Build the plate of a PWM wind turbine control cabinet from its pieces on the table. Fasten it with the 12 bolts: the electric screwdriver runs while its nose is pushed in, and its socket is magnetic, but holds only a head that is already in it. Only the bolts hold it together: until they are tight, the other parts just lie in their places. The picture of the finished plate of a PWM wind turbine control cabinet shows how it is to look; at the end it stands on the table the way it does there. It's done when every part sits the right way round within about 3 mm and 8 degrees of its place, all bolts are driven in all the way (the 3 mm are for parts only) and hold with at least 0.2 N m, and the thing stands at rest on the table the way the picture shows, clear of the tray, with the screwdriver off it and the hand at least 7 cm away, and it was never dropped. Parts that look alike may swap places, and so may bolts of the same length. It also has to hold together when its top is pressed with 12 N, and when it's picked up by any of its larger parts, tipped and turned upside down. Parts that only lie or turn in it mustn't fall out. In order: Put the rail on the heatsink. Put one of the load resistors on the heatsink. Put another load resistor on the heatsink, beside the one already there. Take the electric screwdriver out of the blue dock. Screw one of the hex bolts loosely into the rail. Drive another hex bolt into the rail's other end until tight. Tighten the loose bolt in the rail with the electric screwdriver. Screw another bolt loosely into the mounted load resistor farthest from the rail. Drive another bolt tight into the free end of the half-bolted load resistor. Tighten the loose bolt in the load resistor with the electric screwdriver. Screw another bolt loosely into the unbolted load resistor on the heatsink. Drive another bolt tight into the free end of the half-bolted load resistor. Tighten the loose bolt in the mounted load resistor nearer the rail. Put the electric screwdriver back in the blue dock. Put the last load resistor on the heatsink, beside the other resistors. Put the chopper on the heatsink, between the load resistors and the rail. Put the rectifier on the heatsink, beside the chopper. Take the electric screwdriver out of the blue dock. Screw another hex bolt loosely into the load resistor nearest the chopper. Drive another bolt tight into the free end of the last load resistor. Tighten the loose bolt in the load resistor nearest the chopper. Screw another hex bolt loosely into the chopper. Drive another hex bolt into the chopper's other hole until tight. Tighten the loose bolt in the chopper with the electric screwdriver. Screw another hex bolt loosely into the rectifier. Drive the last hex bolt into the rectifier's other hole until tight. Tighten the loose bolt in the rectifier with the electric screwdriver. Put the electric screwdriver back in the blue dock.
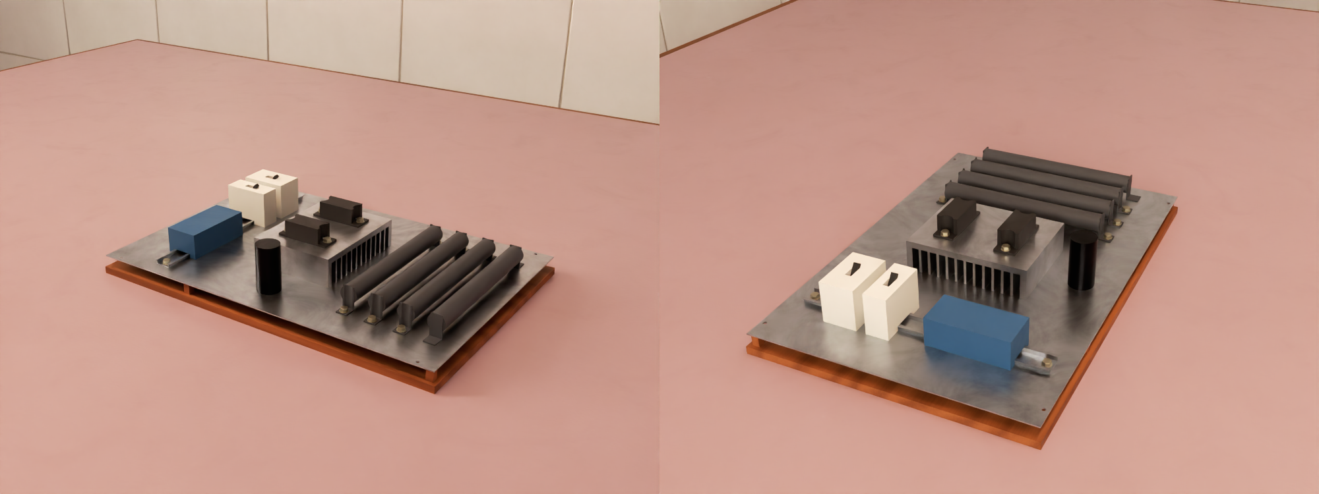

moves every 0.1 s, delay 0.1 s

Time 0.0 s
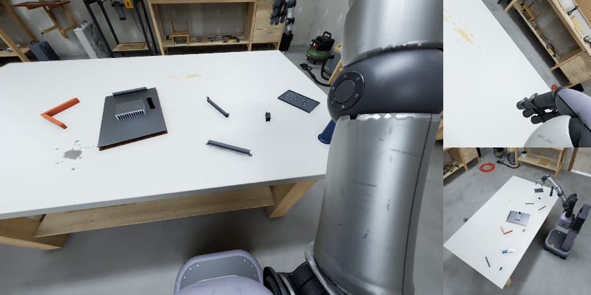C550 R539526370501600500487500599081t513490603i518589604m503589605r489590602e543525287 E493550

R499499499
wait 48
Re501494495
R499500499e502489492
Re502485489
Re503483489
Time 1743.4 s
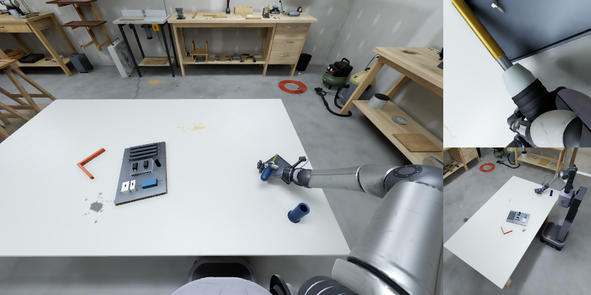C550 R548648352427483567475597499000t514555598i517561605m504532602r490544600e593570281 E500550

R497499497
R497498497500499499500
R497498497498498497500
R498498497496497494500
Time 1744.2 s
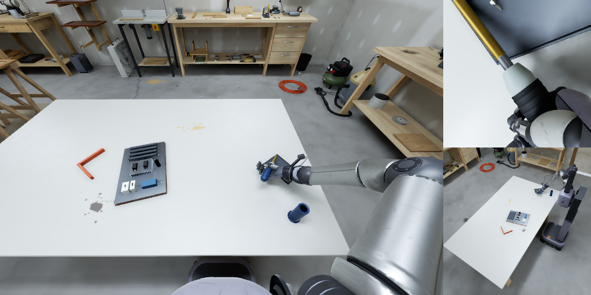C550 R546649350423493563484598491000t514555598i517561605m504532602r490544600e590565283 E500550

R498503499487492482500
R499503498487492482500
R500503497487491481500m501495497
R499503497487491481500
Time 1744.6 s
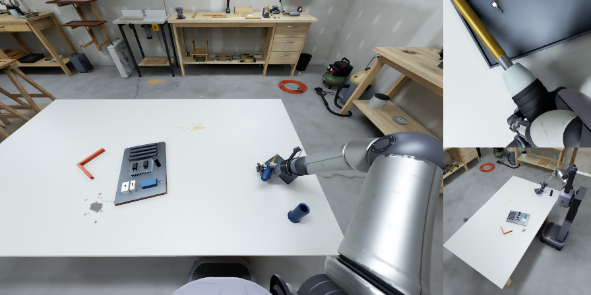C550 R546651349418517555504597477000t514555598i517561605m504532602r490544600e578556290 E500550

R499504497487491481500
R499503498487491481500
R500503498487491481500
R500503497487492481500
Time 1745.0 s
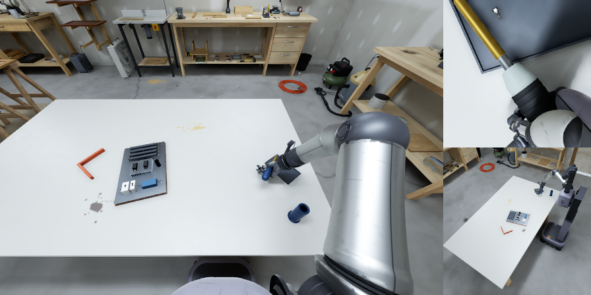C550 R546653348419540543526590465000t514555598i517561605m504532601r490544600e563551297 E500550

R499502497489493484500
R499502497491494487500
R499502499
R500502501
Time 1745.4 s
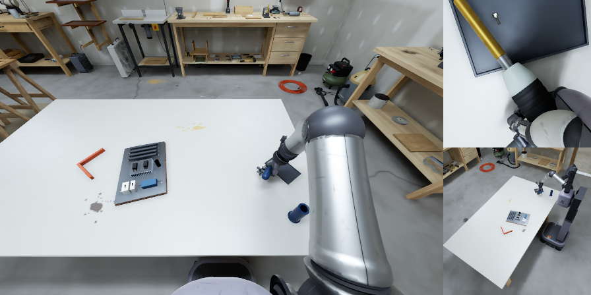C550 R546655347425559530545578457000t514555598i517561605m504532601r490544600e549551300 E500550

R501502502
R502500503
R502499502500500499500
hold
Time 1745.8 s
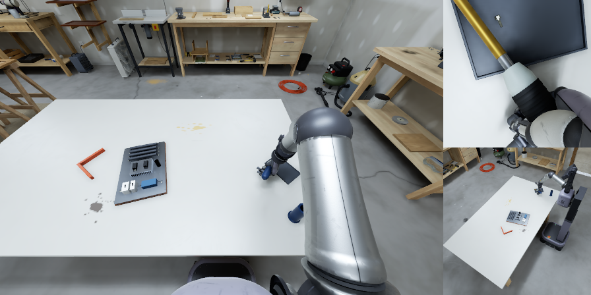C550 R546656348427562527548576456000t514555598i517561605m504532602r490544600e547553301 E500550

R500499502504502503500
R499498502508504508500
R499498503511506512500
R499497503512507514500
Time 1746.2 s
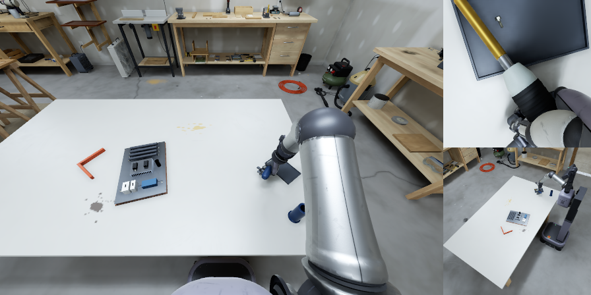C550 R547656349426560531545578458000t514555598i517561605m504532601r490544600e549552301 E500550

R500496503512507514500
R500495503512507515500
R501495503512507515500
R501495502512507515500
